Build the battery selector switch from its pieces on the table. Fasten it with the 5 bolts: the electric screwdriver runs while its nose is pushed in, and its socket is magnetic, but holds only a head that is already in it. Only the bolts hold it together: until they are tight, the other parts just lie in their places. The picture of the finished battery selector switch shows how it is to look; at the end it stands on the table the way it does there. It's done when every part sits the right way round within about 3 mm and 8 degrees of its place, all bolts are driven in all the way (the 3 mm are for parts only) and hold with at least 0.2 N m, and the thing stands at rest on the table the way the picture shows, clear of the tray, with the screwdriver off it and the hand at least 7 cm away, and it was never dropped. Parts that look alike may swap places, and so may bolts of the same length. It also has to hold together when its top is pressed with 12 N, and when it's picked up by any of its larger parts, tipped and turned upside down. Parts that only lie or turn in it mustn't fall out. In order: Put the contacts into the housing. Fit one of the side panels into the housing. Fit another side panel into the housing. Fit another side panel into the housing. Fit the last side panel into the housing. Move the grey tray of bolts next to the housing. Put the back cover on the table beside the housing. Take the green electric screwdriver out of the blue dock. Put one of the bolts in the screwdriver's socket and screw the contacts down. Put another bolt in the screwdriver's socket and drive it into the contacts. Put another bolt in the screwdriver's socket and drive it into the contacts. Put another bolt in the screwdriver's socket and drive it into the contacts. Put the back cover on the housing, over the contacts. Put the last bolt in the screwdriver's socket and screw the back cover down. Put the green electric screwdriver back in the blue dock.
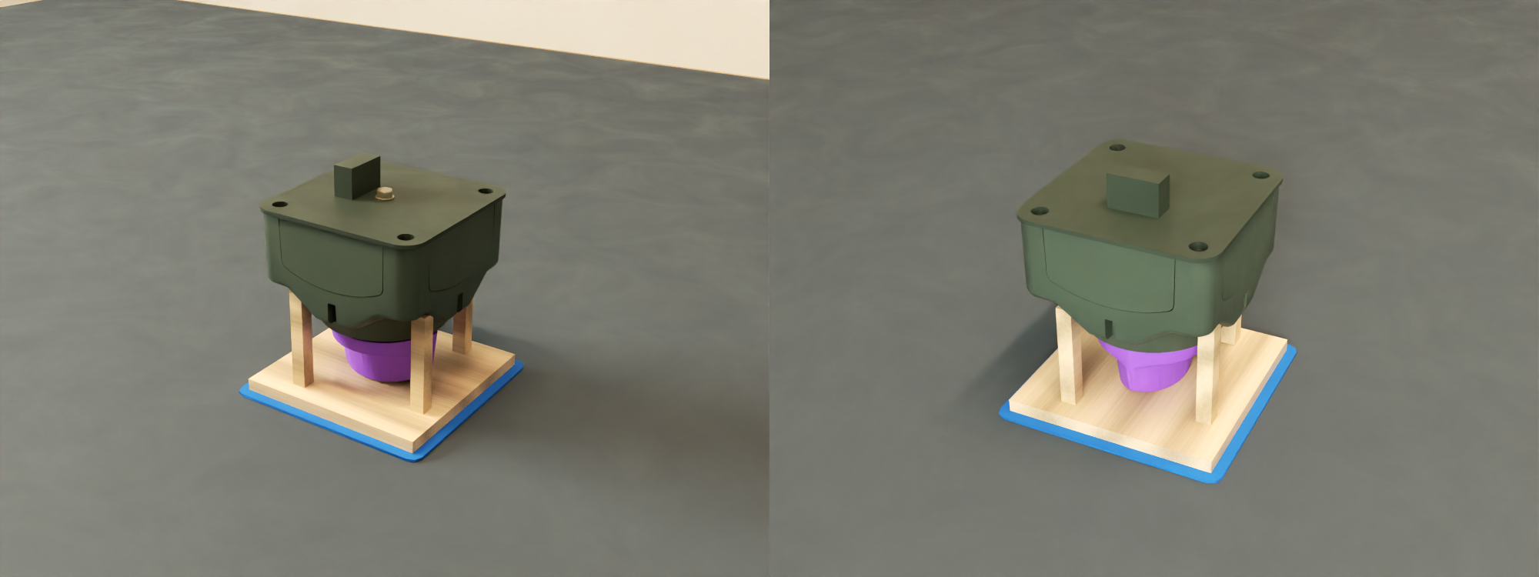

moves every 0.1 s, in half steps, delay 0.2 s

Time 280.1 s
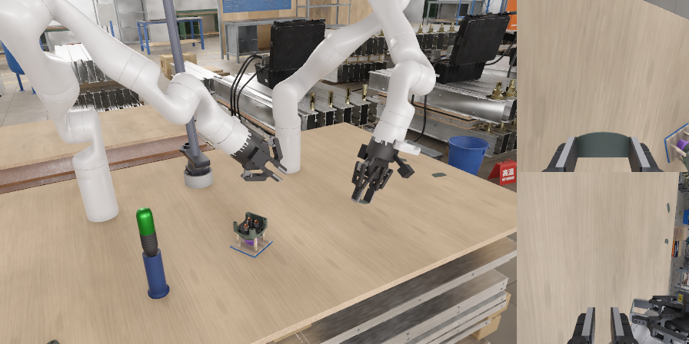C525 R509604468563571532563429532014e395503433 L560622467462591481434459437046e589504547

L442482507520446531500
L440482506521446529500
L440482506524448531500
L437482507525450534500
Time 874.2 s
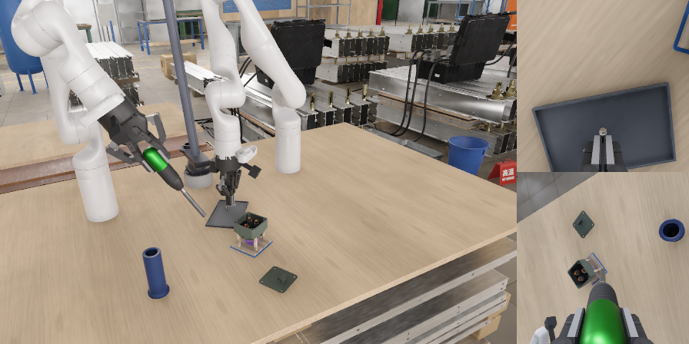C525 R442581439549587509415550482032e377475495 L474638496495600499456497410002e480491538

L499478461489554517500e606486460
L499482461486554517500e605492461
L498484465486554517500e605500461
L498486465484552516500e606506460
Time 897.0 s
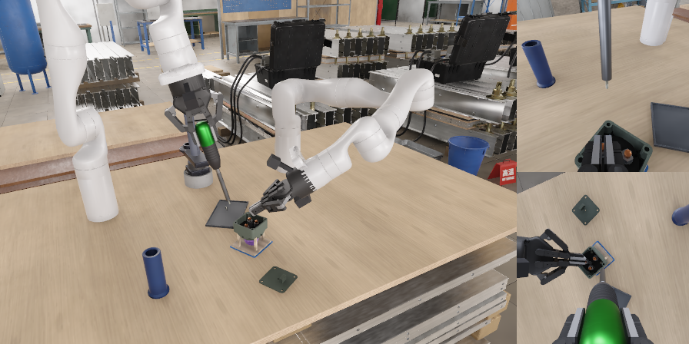C525 R471574457518598503404519480032e391476492 L493622455416555499499501600002e608566517

R568532539494500519500e598528496
R549536527497500514500
R531532514500500509500
R519524506500500504500
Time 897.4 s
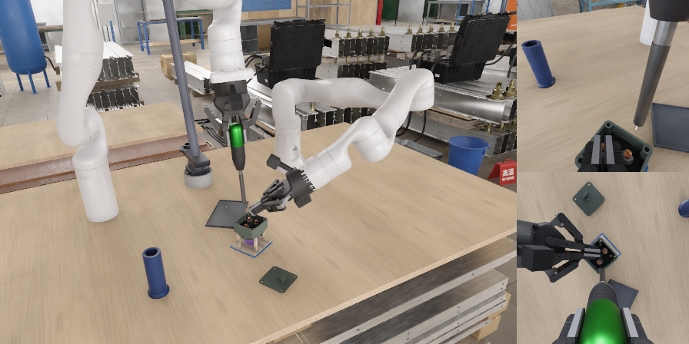C525 R485579464504600499402504480032e407480490 L493622455416555499499500600002e608566517

R508514502
R504508500
R501504498500500500500
R500504500
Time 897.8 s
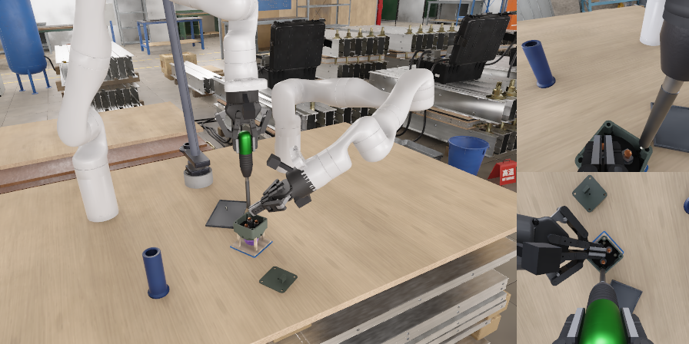C525 R488584466501600499402500480032e416484489 L493622455416555499499501600002e608566517

R500502500
hold
R500500500
hold
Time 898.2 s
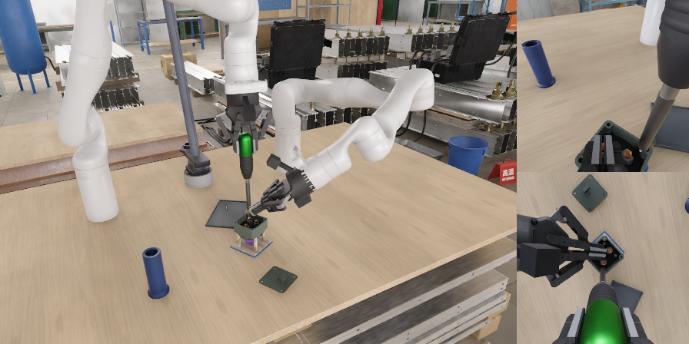C525 R489585466500600499402500480032e416484489 L493622455416555499499501600002e608566517

hold
hold
hold
hold
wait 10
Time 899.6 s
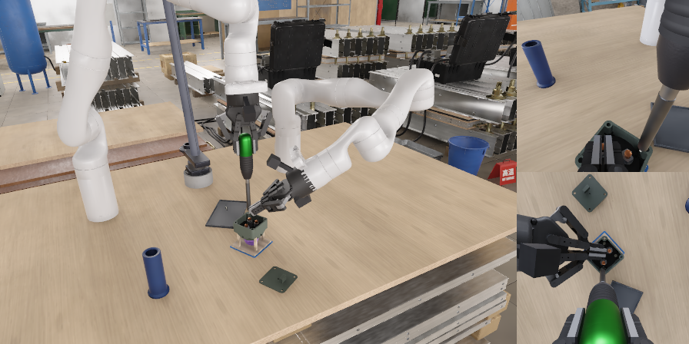C525 R489585466500600499402500480032e416484489 L493622455416555499499501600002e608566517

hold
hold
hold
hold
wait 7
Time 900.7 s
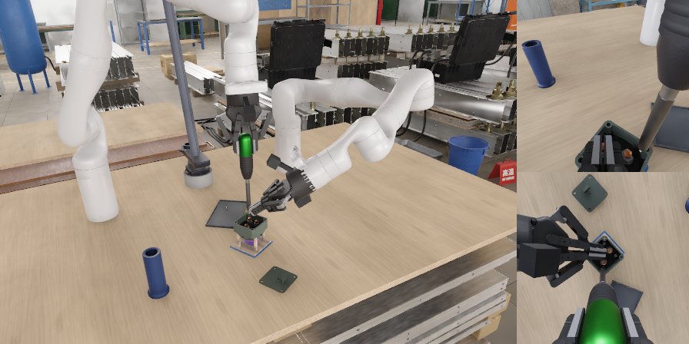C525 R489585466500600499402500480032e416484489 L493622455416555499499501600002e608566517

hold
hold
hold
hold
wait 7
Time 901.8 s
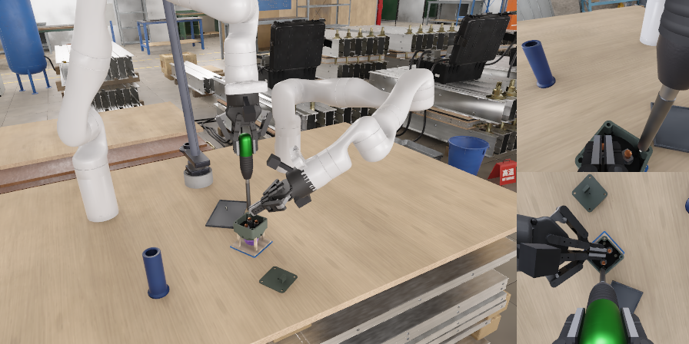C525 R489585466500600499402500480032e416484489 L493622455416555499499501600002e608566517

hold
hold
hold
hold
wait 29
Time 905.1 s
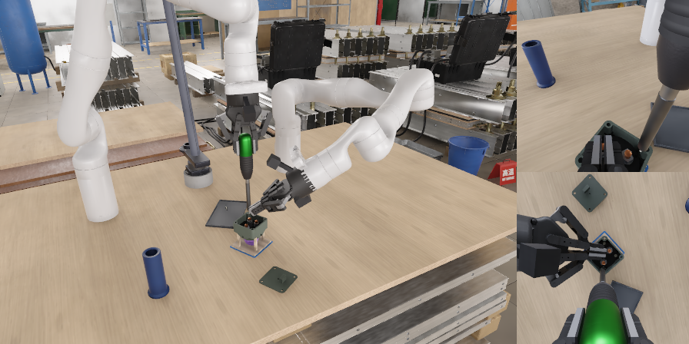C525 R489585466500600499402500480032e416484489 L493622455416555499499501600002e608566517

hold
hold
hold
hold
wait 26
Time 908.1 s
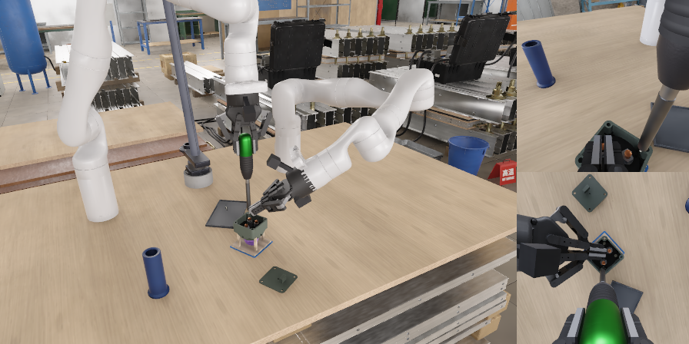C525 R489585466500600499402500480032e416484489 L493622455416555499499501600002e608566517

hold
hold
hold
hold
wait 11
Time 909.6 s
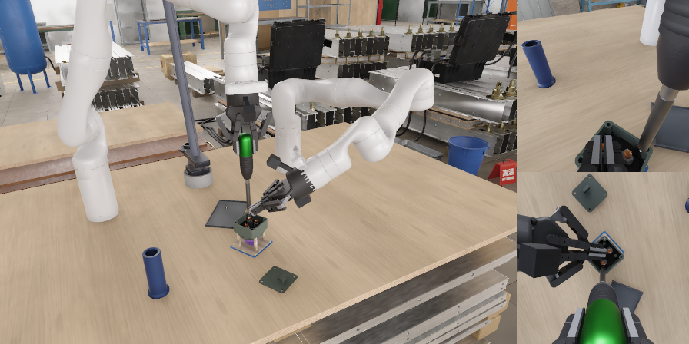C525 R489585466500600499402500480032e416484489 L493622455416555499499501600002e608566517

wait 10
R498506499
R496512498
R496516498
R499512497
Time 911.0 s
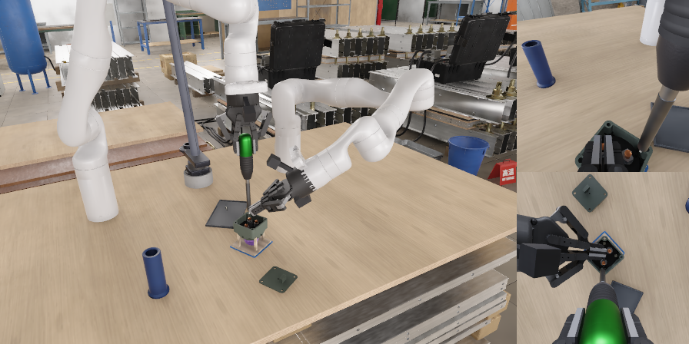C525 R489586466501600499402500480032e416484489 L493622455416555499499501600002e608566517

R501508498
R500506500
R500504500
R500504500
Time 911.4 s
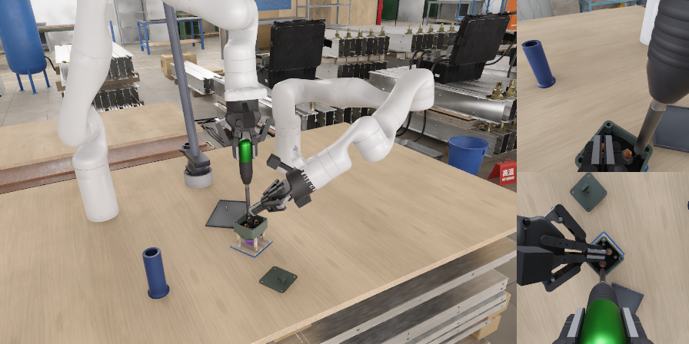C525 R488589465500600499402500480032e417484489 L493622455416555499499501600002e608566517

hold
R502502501
hold
R502502501
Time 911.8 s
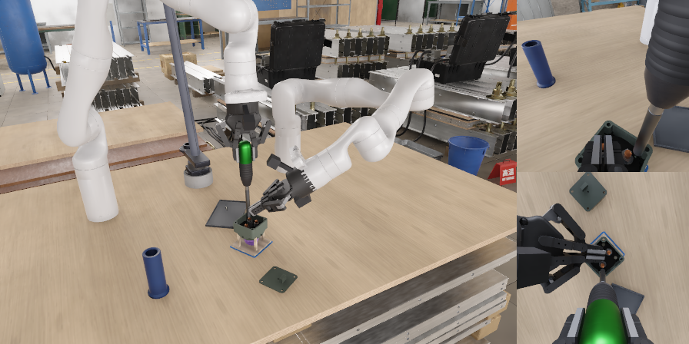C525 R488590465500600499402500480032e417485488 L493622455416555499499501600002e608566517

R500502500
hold
R500506500
hold
R500508500
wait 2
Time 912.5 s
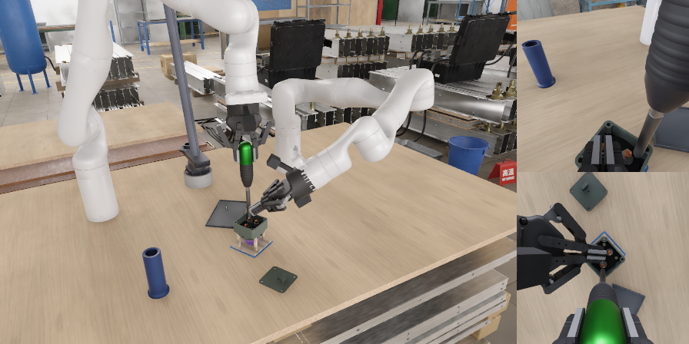C525 R488591465500600499402500480032e418485488 L493622455416555499499501600002e608566517

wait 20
R499502502
R497500501
R497500501
hold
R497496501
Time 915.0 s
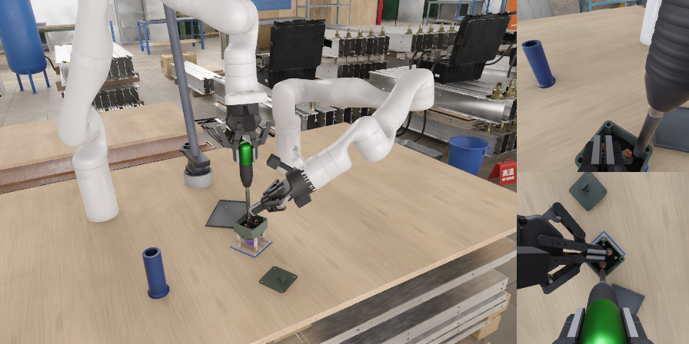C525 R488591465500600499402500480032e417485489 L493622455416555499499501600002e608566517

hold
hold
R498500499501500503500
R500502500
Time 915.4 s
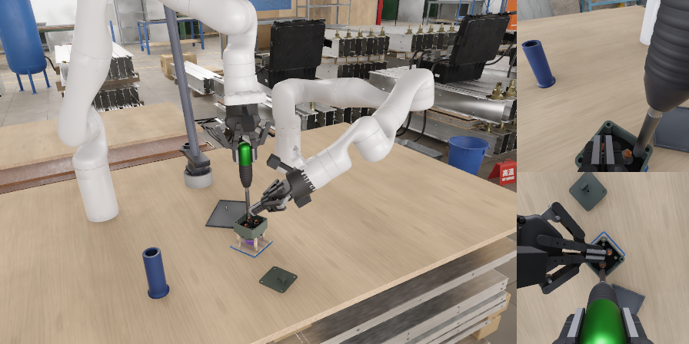C525 R488591465501600499402501480032e417484489 L493622455416555499499501600002e608566517

R500504500
hold
hold
hold
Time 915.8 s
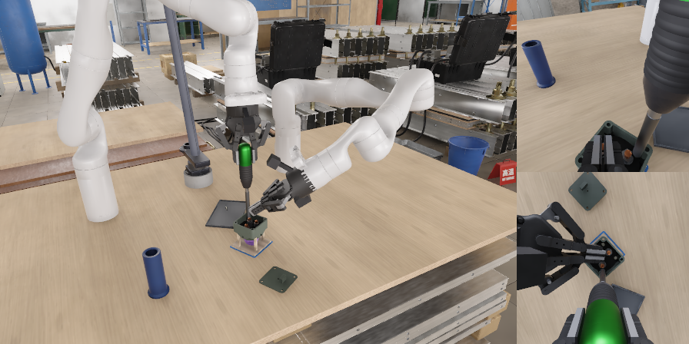C525 R488592465500600499402500480032e418485488 L493622455416555499499501600002e608566517

hold
hold
hold
hold
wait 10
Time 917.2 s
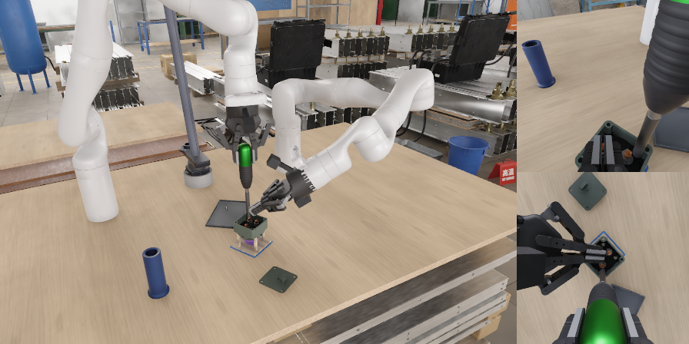C525 R488592465500600499402500480032e417485488 L493622455416555499499501600002e608566517

hold
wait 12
R500500500
R500504500
R500506500
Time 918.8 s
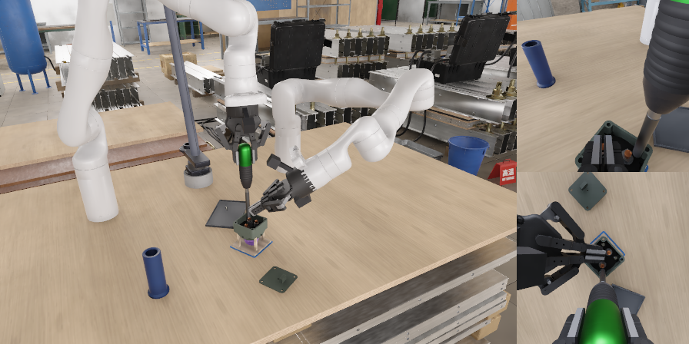C525 R488592465500600499402500480032e417485488 L493622455416555499499501600002e608566517

R500508500
R500508500
R500510500
R499510502
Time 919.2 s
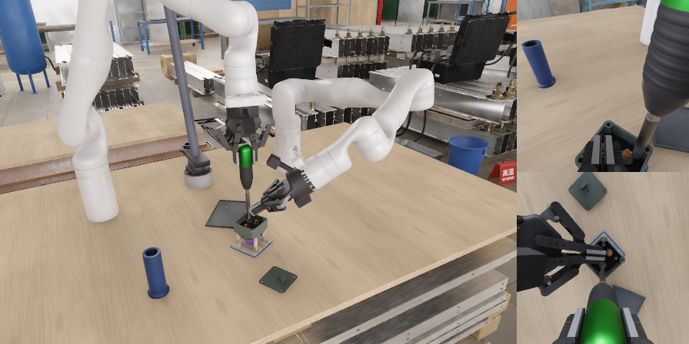C525 R488592465500600499402500480032e418485488 L493622455416555499499501600002e608566517

R499512502
hold
hold
R498510499
